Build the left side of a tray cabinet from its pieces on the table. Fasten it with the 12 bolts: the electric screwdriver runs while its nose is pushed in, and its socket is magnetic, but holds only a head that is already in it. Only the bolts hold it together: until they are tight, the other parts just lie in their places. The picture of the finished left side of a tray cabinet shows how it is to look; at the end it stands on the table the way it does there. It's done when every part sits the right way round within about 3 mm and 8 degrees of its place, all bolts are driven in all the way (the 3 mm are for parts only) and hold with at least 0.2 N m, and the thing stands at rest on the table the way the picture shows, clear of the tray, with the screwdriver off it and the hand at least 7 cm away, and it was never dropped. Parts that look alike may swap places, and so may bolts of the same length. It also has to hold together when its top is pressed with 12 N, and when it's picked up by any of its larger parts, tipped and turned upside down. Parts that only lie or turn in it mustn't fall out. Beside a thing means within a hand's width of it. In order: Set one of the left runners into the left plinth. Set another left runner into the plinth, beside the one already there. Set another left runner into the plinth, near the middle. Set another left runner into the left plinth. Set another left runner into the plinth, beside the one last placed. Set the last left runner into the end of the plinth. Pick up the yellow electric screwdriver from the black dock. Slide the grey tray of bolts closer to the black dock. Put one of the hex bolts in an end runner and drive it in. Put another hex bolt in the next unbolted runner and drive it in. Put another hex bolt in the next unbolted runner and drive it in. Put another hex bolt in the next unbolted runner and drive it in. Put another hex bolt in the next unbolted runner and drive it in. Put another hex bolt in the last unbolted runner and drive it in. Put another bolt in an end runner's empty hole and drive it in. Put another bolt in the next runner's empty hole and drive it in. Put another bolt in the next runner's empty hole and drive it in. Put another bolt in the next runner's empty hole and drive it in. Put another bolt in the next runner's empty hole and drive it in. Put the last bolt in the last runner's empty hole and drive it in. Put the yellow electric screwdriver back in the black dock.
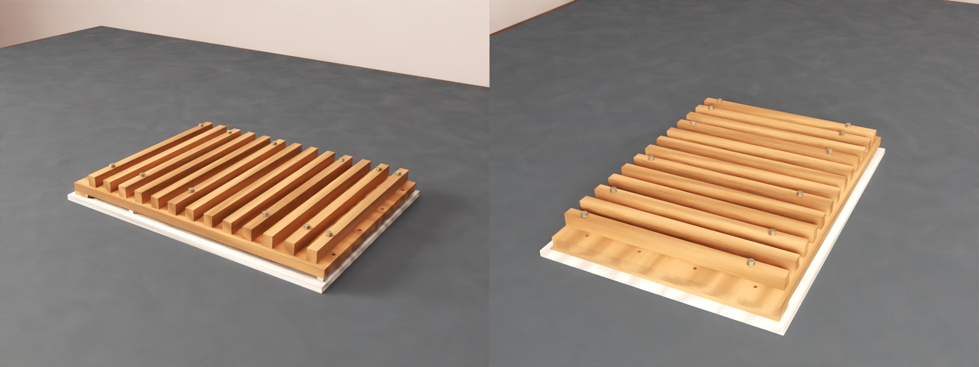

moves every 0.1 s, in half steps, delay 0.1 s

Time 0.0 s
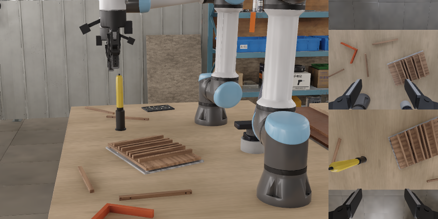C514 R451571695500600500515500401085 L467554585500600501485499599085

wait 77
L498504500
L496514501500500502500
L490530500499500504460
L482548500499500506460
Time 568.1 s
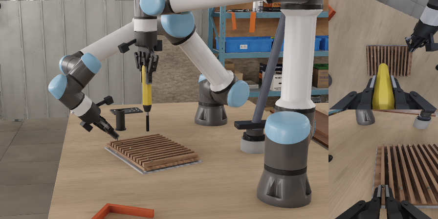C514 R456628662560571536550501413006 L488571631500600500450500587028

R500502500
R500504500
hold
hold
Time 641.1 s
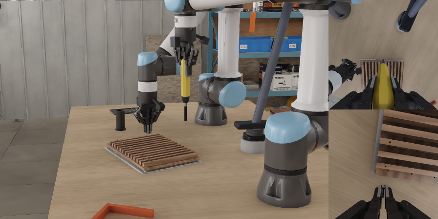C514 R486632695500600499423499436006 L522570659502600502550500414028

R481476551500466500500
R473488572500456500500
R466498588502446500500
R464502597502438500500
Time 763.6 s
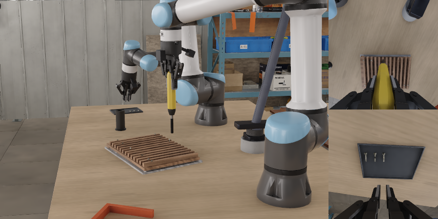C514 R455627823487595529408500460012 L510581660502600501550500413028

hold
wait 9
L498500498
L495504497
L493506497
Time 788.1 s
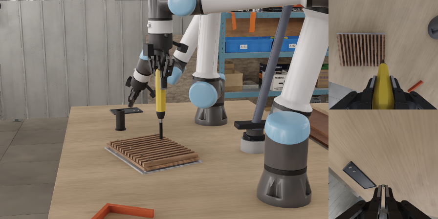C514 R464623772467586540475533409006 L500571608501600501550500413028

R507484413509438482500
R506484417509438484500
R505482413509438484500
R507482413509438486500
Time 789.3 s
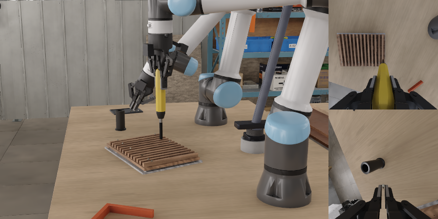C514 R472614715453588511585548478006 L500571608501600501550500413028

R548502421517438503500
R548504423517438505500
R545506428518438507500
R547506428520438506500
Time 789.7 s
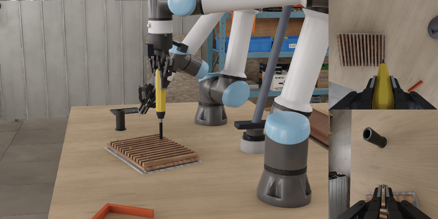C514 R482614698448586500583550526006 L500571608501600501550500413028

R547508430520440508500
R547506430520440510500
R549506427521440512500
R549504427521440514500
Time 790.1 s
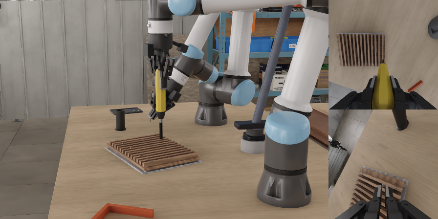C514 R493615682445583490557547567006 L500571608501600501550500413028

R547504428522442516500
R548506423524442518500
R547506426524444520500
R546506424525442522500
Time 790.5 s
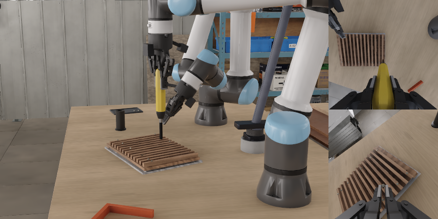C514 R504616666441578480517536592006 L500571608501600501550500413028

R546506424523444522500
R547508426523446524500
R544512434523452524500
R538516442521456522500
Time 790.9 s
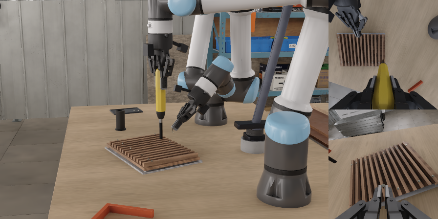C514 R515617650438572470473516595006 L500571608501600501550500413028

R530520453518466517500
R520524468512476512500
R511522482505486507500
R503520493501494504500
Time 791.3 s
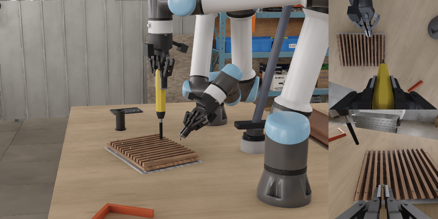C514 R521622641437569465451500587006 L500571608501600501550500413028

R500512498
hold
hold
hold
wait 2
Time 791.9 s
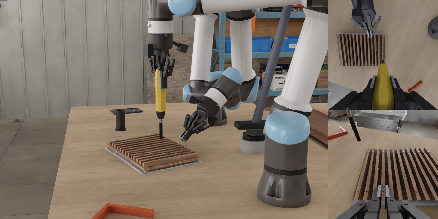C514 R521624641437568464450500587006 L500571608501600501550501413028

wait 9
R502504500
R504508501
R502510502
R502510502
R502510502
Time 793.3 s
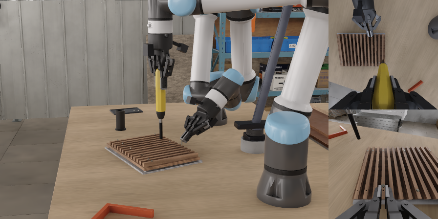C514 R521625641437568464450500587006 L500571608501600501550501413028

R502508502
R502508502
R502508500
hold
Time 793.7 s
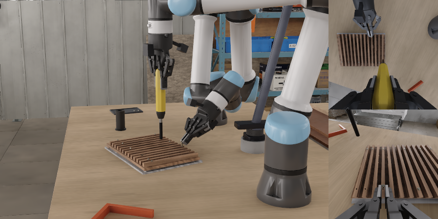C514 R522627641437568464450500587006 L500571608501600501550501413028

hold
hold
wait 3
R500502500
R500504500
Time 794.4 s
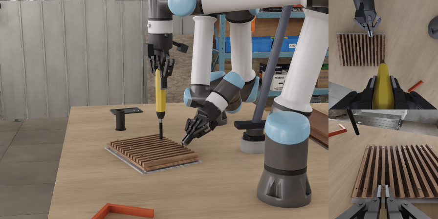C514 R522628641437568464450500587006 L500571608501600501550501413028

hold
R500504500
hold
R500504500
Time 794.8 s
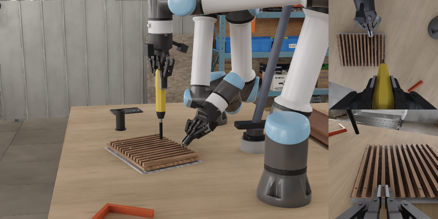C514 R522629641437568464450500587006 L500571608501600501550501413028

hold
hold
R500500500
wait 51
R500500500500500500506
hold
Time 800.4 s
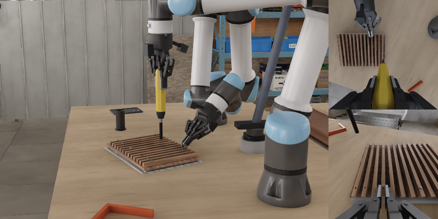C514 R522629641437568464450500587006 L500571608501600501550501413028

hold
hold
hold
L500496502
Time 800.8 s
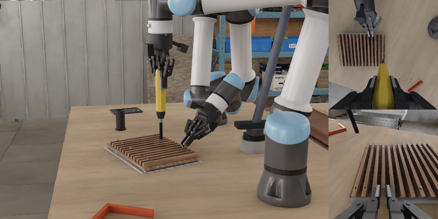C514 R522629641437568464450500587012 L500571608501600501550501413028

L501496504
R500496500 L507488513
R500490500 L510476522
R498482502498502498500 L519462535
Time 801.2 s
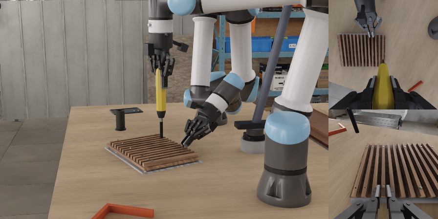C514 R522629641437568464450500587012 L501570610501600501550501413028

R495474507497504496500 L530452547
R488466521493512493500 L537454556
R480464534487520486500 L538468560502500498500
R469468551480530480500 L536498558
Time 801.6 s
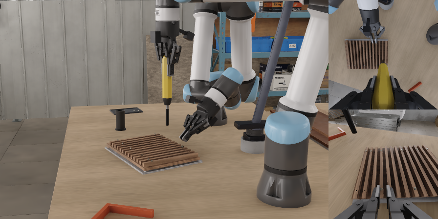C514 R520623643437569464454504589012 L507562619501600501550500413028

R459472563475542474500 L533526557
R455476572472548473500 L533552555
R452478577472550473500 L531568553
R450478577472552473500 L527570546
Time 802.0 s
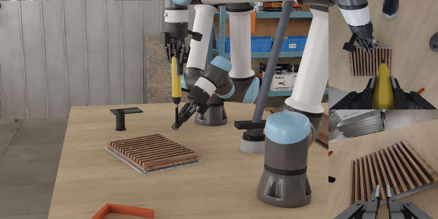C514 R512617656440574468483527595012 L515566632502600501550500413028

R450476577472554473500 L523560536
R450476579475554474500 L518544527
R449476583475556474500 L510528518
R453476581475556476500 L504510509
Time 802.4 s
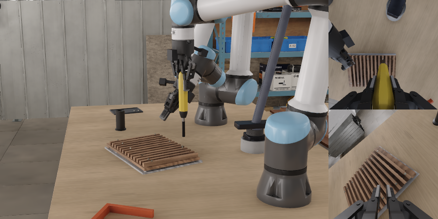C514 R501612674445579474527546584012 L520580640502600501550500413028

R454476578477558478500
R452476579478558480500
R452478577478558480500 L500498500
R452476579480560480500
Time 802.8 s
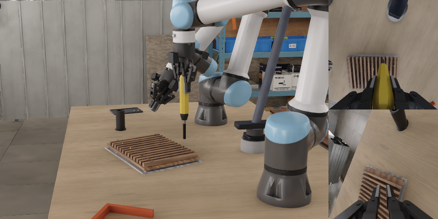C514 R491607691450584481566552554012 L520581641502600501550500413028

R450472579480560481500
R453474581480560483500
R451476583483562485500
R455480584483562485500
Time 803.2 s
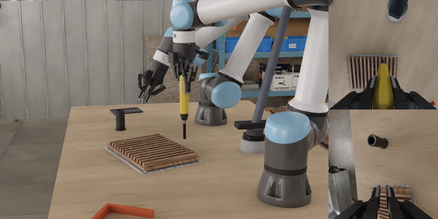C514 R480602708455588488588546510012 L520581641502600501550500413028

R457484584483562487500
R464492587483562487500
R472502587486560489500
R479514590488562490500
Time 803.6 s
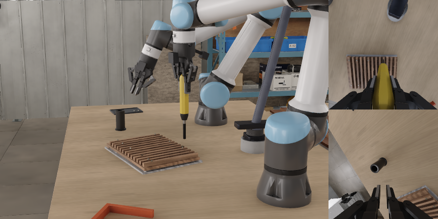C514 R471599727461592495586534462012 L520581641502600501550500413028

R485526591488564490500
R489530590488562492500
R490528594489564494500
R491528591491564496500
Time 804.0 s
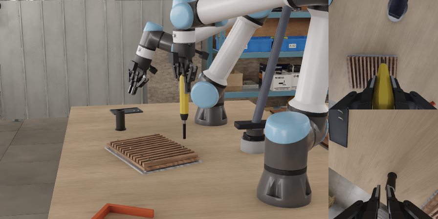C514 R467604747467594501560522424012 L520581641502600501550500413028

R493530591493564495500
R493528589493564497500
R491526591494564499500
R491526591494564499500
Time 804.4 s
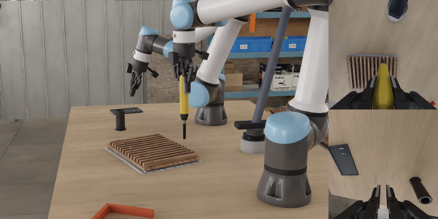C514 R466610768473596509517514402012 L520581641502600501550500413028

R492528593496566501500
R491526591498564502500
R492528593498566502500
R492528595499566504500
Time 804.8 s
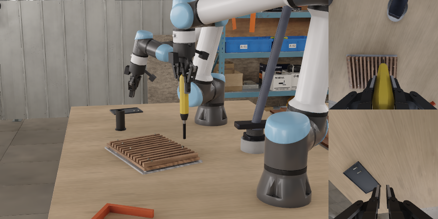C514 R464615788479596515469508405012 L520581641502600501550500413028

R492526593499564506500
R492528595501564506500
R491530591502564508500
R493526581503558507500
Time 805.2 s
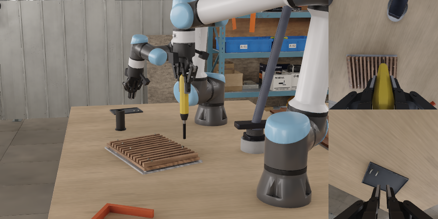C514 R463621809485596522427504432012 L520581641502600501550500413028

R493520569503548507500
R495514550503536506500
R496510531503524506500
R499506515503512504500
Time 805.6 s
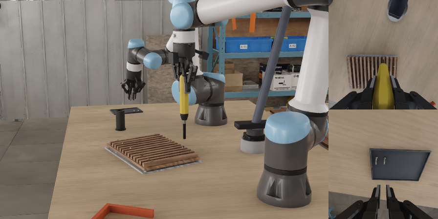C514 R461626824490596528407500464012 L520581641502600501550500413028

R499502506
hold
hold
hold
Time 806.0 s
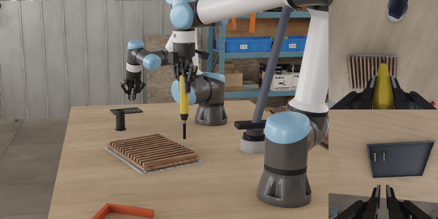C514 R461627826490595529405499469012 L520581641502600501550500413028

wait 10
L498502498
L495506495
L493508495
L493506495
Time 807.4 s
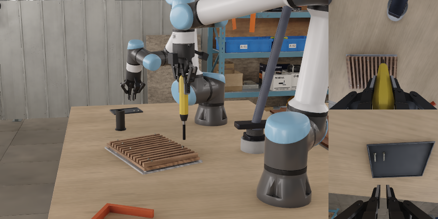C514 R461627826490595529405499469012 L520582641502600501550500413028

L495506495
L497506494
L497506496
L497506496
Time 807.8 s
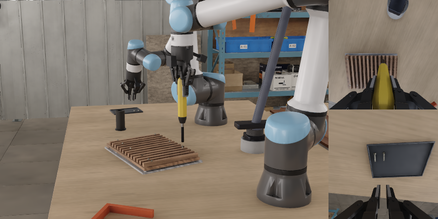C514 R461627826490595529405499469012 L519584640502600501550500413028

L498506498
L498504498
L500502500
hold
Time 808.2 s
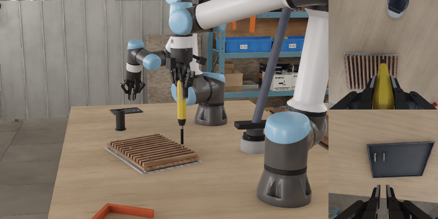C514 R461627826490595529405499469012 L518586639502600501550500413028

L500498500
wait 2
L500500500
L500502500
L500506500
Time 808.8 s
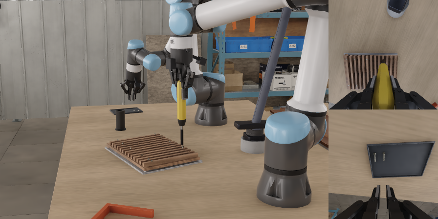C514 R461627826490595529405499469012 L518586639502600501550500413028

L500506500
L500506500
L500508500
hold
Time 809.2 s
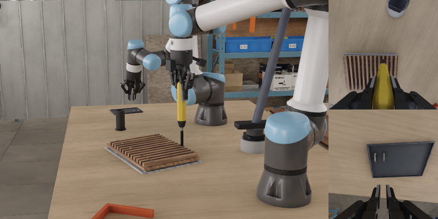C514 R461627826490595529405499469012 L518587639502600501550500413028

hold
hold
hold
L502506498
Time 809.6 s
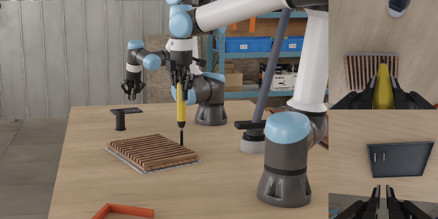C514 R461627826490595529405499469012 L518588639502600502550501413028

hold
hold
L500506500
hold
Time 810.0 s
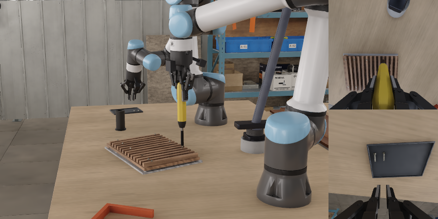C514 R461627826490595529405499469012 L518588639503600502550500413028

hold
L500506498
hold
hold
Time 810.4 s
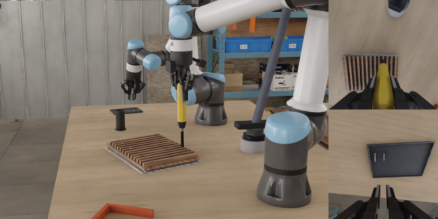C514 R461627826490595529405499469012 L518588639502600502550500413028

hold
L500506500
hold
hold
